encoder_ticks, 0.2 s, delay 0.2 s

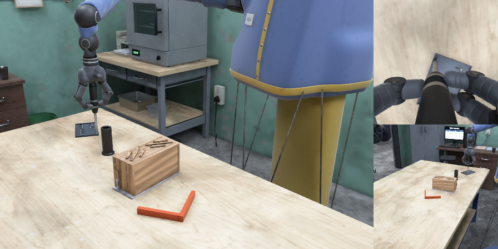R joints 101 50 -115 110 -73 0 140, 704 -331 119, 1 -1 -100, 99 14 1, 16, tips 0 -24 158, 15 18 159, -15 12 159. Torso joints 706. Base. Camera 939 1100 593, -39 -85 -37, -91 41 0
3200,2621,740,3303,1220,2048,3643,16,0,-24,158,15,18,159,-15,12,159,706,0,0,2048

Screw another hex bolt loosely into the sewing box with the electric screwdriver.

3201,2643,752,3303,1230,2066,3635,2,0,-11,152,15,5,153,-15,5,156,706,0,0,2048
